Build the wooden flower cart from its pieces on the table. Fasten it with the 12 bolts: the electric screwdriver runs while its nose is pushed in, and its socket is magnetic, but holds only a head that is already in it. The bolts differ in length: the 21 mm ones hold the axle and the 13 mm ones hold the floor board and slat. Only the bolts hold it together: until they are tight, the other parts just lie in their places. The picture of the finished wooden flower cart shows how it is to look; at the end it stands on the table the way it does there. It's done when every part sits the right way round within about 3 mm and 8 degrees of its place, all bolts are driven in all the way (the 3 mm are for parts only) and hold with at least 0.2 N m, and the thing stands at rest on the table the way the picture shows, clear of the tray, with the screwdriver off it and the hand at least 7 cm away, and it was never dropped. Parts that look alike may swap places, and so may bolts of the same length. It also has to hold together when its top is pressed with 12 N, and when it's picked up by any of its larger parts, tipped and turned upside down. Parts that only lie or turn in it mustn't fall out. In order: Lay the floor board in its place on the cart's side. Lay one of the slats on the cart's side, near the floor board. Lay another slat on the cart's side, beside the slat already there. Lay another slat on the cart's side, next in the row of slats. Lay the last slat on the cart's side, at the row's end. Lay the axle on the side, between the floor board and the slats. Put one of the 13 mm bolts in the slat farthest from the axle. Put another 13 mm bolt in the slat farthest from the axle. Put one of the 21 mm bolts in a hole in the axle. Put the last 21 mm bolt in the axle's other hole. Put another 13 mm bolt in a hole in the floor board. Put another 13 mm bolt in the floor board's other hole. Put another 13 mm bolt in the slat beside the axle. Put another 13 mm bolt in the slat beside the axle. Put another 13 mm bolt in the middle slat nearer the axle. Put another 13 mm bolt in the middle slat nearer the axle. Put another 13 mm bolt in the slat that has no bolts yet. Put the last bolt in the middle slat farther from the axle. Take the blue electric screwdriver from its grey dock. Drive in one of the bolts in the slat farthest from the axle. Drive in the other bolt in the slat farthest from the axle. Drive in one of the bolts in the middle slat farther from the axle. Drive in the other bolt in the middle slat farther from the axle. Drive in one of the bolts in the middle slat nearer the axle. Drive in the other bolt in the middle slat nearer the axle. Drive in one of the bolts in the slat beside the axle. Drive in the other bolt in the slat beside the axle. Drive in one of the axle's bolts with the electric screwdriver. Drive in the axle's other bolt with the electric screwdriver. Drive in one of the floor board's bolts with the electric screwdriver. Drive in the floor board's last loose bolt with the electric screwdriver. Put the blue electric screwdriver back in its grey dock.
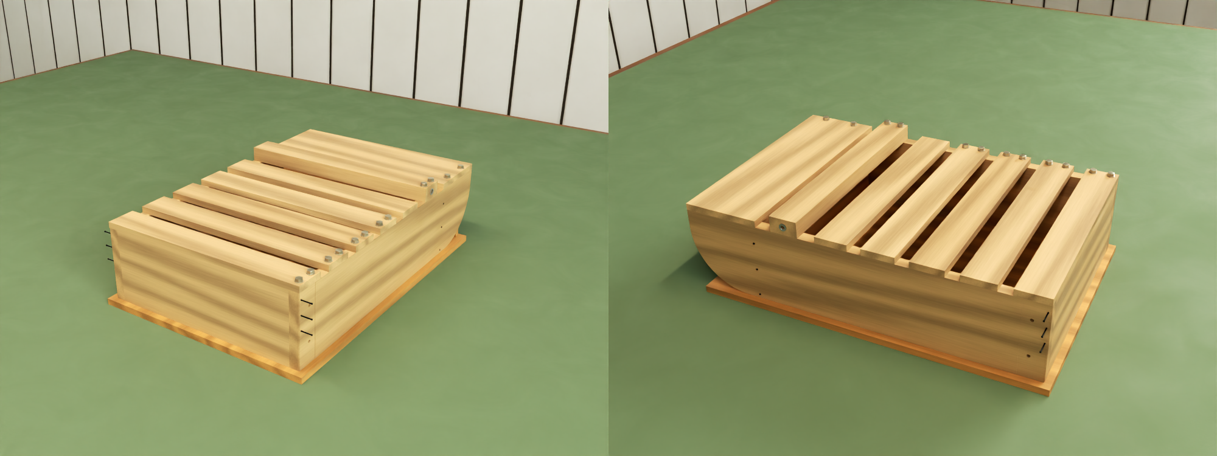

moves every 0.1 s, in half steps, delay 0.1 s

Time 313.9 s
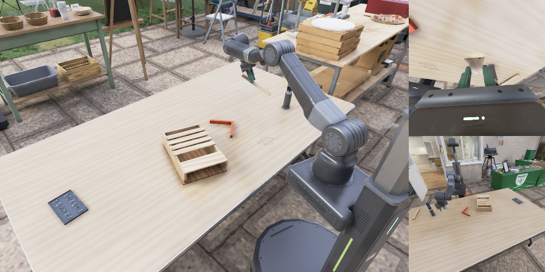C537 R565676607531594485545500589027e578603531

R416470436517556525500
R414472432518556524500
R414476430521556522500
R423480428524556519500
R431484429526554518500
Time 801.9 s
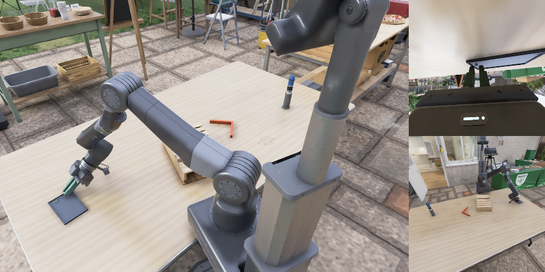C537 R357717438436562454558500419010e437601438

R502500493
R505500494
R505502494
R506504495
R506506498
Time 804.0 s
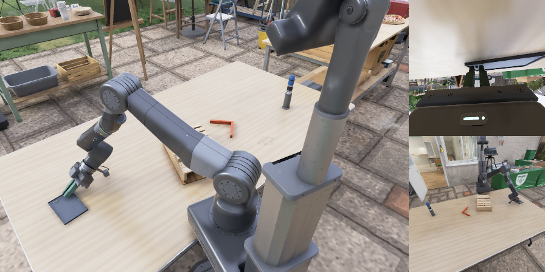C537 R357719438436562454558500419010e436602438

hold
hold
hold
hold
hold
hold
hold
hold
R503500500
R504498502
R506498501
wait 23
R502500499500500500490
hold
hold
hold
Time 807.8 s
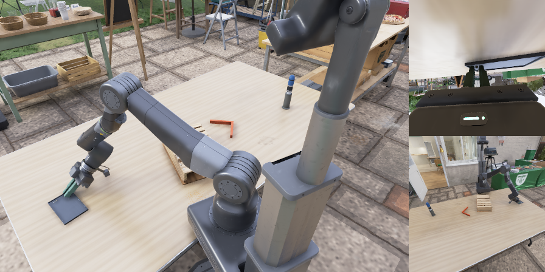C537 R357719438436562454558500419010e437601438

hold
hold
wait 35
R504496499
R504490499500498500500
R510480503502494499500
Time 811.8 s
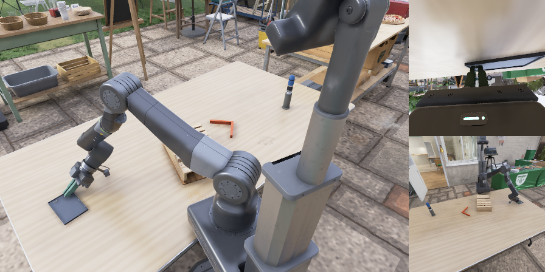C537 R357718438436562454558500419006e437601438

R515470506503486498500
R523460510505474494500
R531454511508464491500
R543456517512452489500
R552458526516442488500
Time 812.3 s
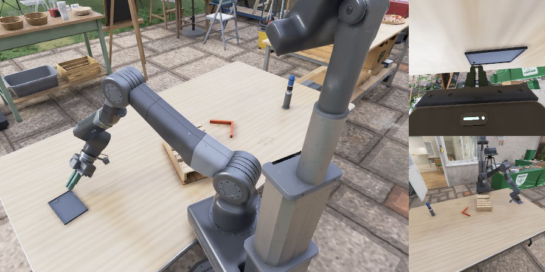C537 R363709440451567445575500434006e439596438

R559464531519436488500
R561468534520432490500
R563470537521432492500
R565470539524432495500
R563472540523432498500
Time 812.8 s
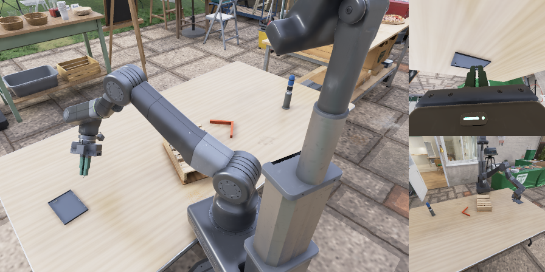C537 R378701450492581442599500487006e441595439

R563476543523432500500
R562478546522430503500
R565478546522430506500
R562480546522432509500
R559482545521432512500
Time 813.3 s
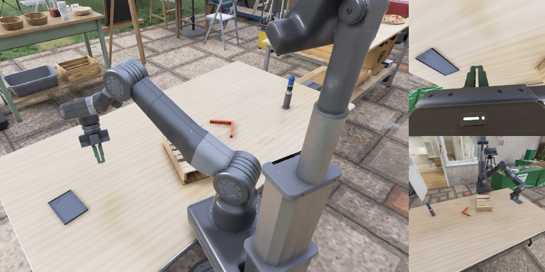C537 R396694464520592467585500552006e444587435

R557482545519432516500
R557482545518432517500
R557484545516432518500
R555486546512432519500
R554486545508432521500
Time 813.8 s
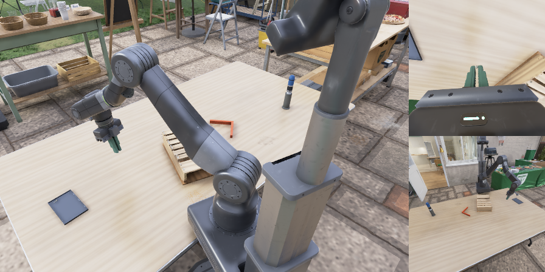C537 R409691475518598492544499590006e452577432

R554488545507432522500
R554488545505434524500
R554488542502434523500
R553490537498434521500
R552494536496432521500
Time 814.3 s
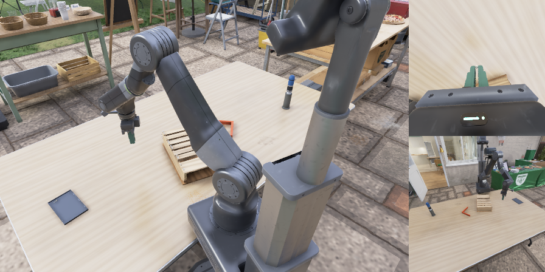C537 R424688488497600501478498597006e468565436

R551496537493432520500
R551498537490434520500
R552500536487434520500
R557500535484432519500
R558500534482432516500
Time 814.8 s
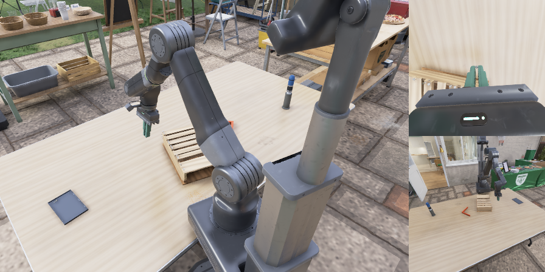C537 R437688498482597484425498566006e478566448

R557502532482432513500
R555510529480434510500
R555516529480438507500
R548522524484448505500
R538524517487458502500
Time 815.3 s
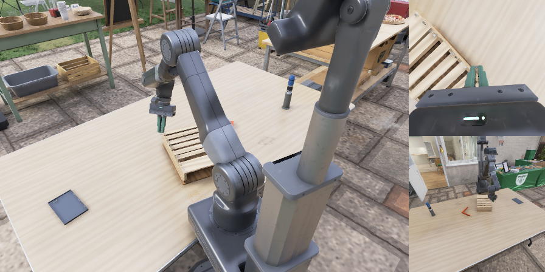C537 R450690506489591461402497520006e481575461

R526524511491472502500
R515522506496484501500
R507518502497492500500
R504512499500496500500
R502506499
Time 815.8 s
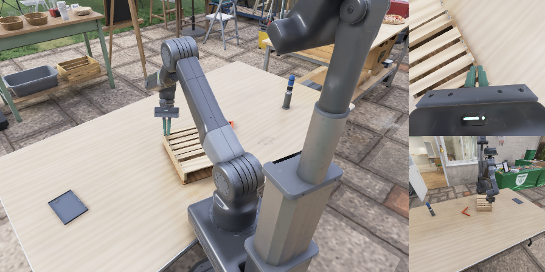C537 R455697509497588453400497501006e479583469

hold
hold
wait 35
R502500499
R500504500
R500506500
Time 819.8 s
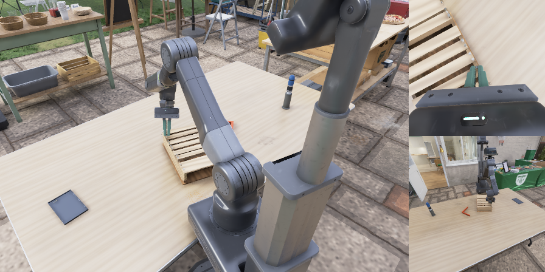C537 R455697509497589454400497501006e479583469

R500506500
R502504499
R502502499
R500502497
hold
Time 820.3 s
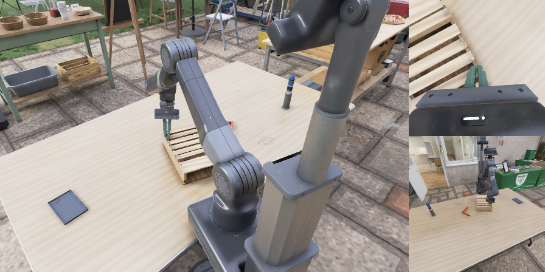C537 R455699509497589454400497501006e479585470

R500500497
R503500498
R504498499
R503498500
R501500502
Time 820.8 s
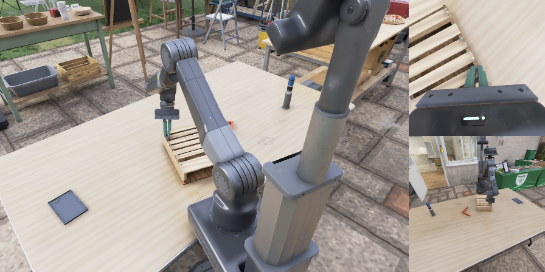C537 R455699509497589454400497501006e479584470

R500500503
hold
R497498500
hold
R498498497
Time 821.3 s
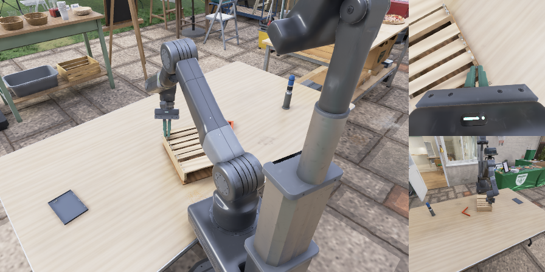C537 R455699509497589454400497501006e479585470

R499500496
R502502496
R503504498
hold
hold
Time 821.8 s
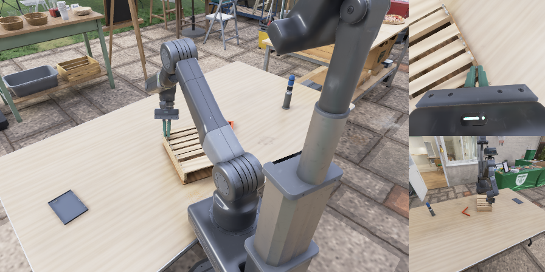C537 R455699509497589454400497501006e478585470

hold
hold
hold
hold
hold
hold
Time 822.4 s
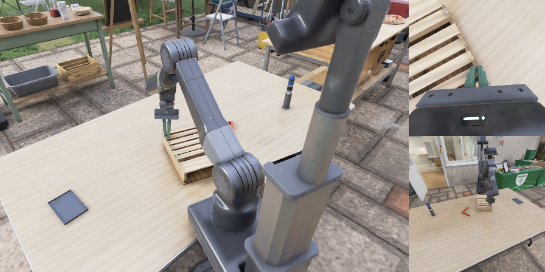C537 R455699509497589454400497501006e478585470

hold
hold
hold
hold
hold
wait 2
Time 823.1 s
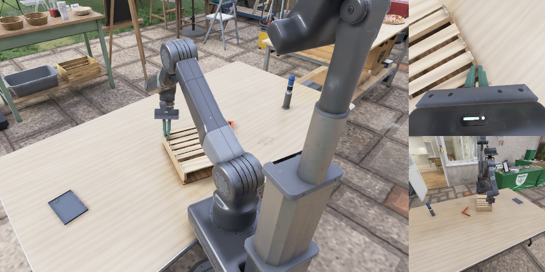C537 R455699509497589454400497501006e478585470

hold
hold
hold
hold
hold
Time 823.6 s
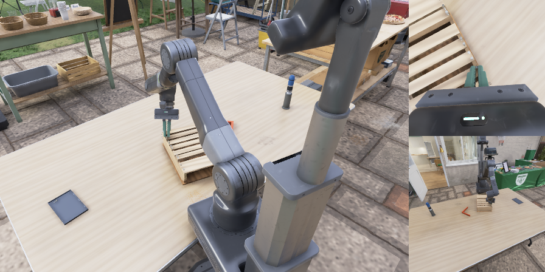C537 R455699509497589454400497501006e478585470

hold
hold
hold
hold
hold
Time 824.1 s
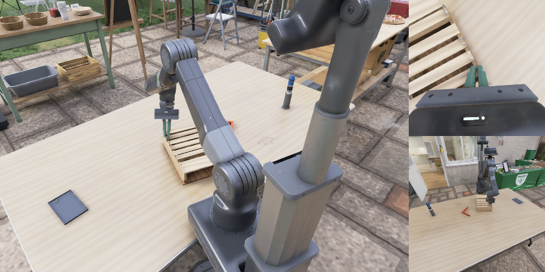C537 R455699509497589454400497501006e478585470

hold
hold
hold
hold
hold
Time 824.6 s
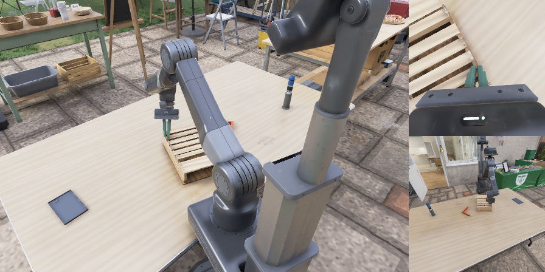C537 R455699509497589454400497501006e478585470

hold
hold
hold
R503502498
R503498498
R503496498
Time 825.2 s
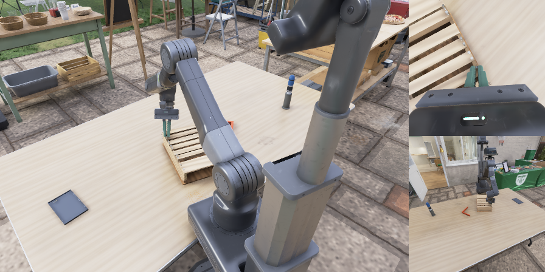C537 R455699509497589454400497501006e479585470

R502494499
hold
R502502499
hold
R503502498
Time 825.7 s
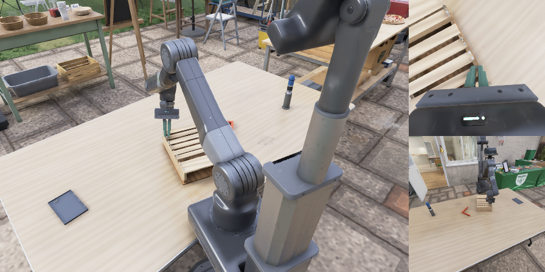C537 R455698509497589454400497501006e479584470

hold
hold
R503500500
R501500502
R498500501
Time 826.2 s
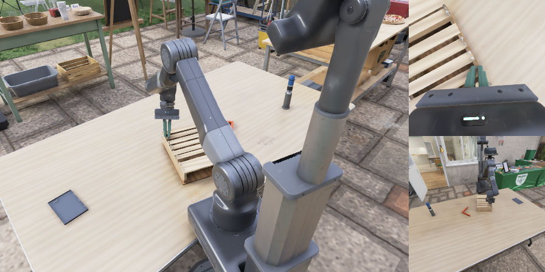C537 R455699509497589454400497501006e479585470

hold
R498500497
hold
R499498496
hold
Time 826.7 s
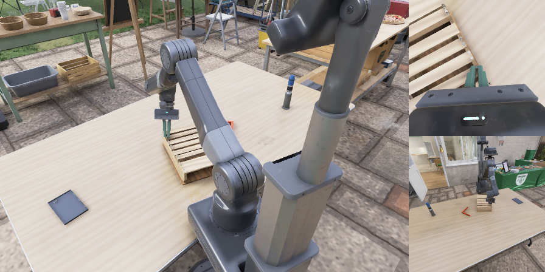C537 R455699509497589454400497501006e478585470

R502498496
hold
R504500499
R504500499
hold
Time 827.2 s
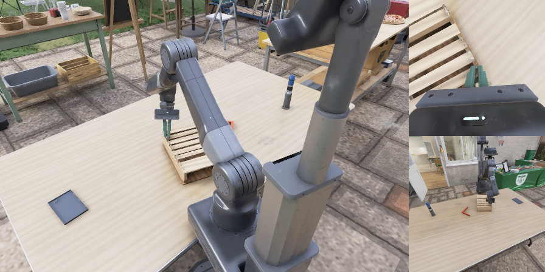C537 R455699509497589454400497501006e479585470

R500498500
R498500501
R500502500
R502502499
hold
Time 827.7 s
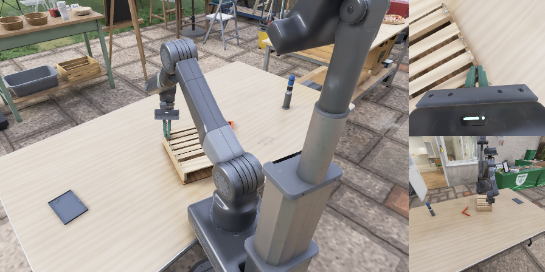C537 R455699509497589454400497501006e478585470

hold
hold
hold
hold
hold
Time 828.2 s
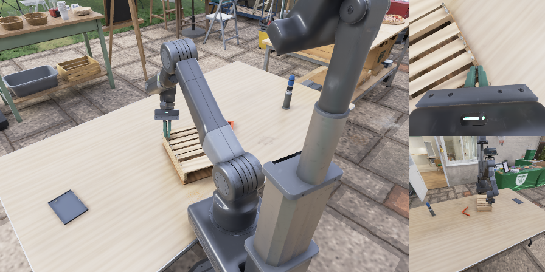C537 R455699509497589454400497501006e478585470

hold
hold
hold
hold
hold
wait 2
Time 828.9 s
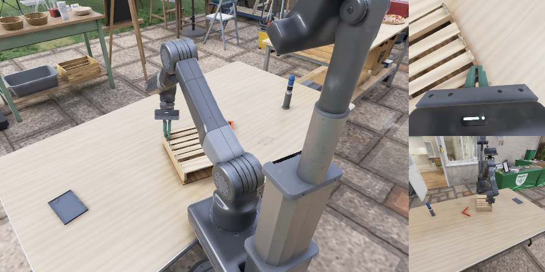C537 R455699509497589454400497501006e478585470

hold
hold
hold
hold
hold
hold
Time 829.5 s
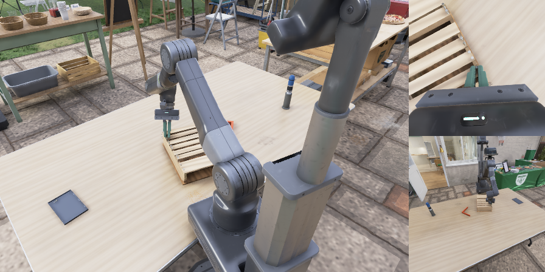C537 R455699509497589454400497501006e478585470

hold
hold
hold
hold
hold
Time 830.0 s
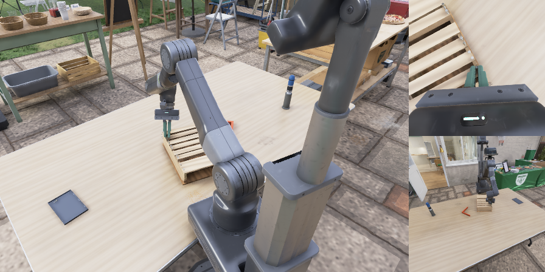C537 R455699509497589454400497501006e478585470

hold
hold
hold
hold
hold
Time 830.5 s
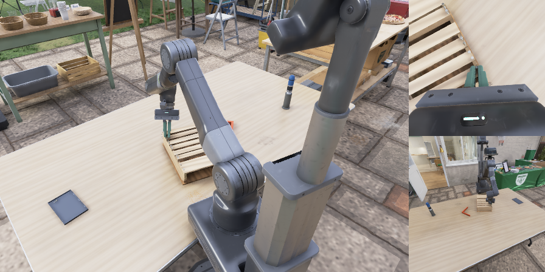C537 R455699509497589454400497501006e478585470

hold
hold
hold
hold
hold
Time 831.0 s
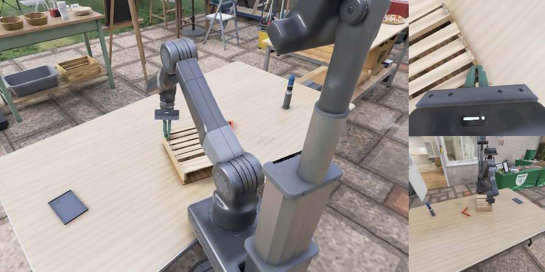C537 R455699509497589454400497501006e478585470

hold
hold
hold
hold
hold
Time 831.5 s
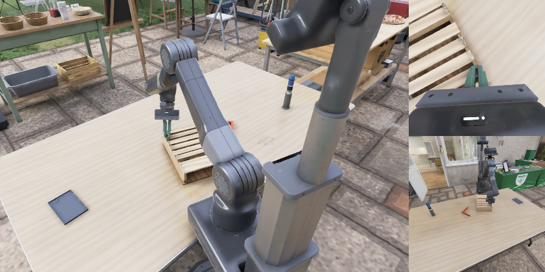C537 R455699509497589454400497501006e478585470

hold
hold
hold
hold
hold
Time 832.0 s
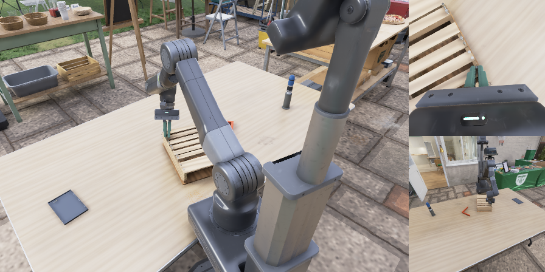C537 R455699509497589454400497501006e478585470

hold
hold
hold
hold
hold
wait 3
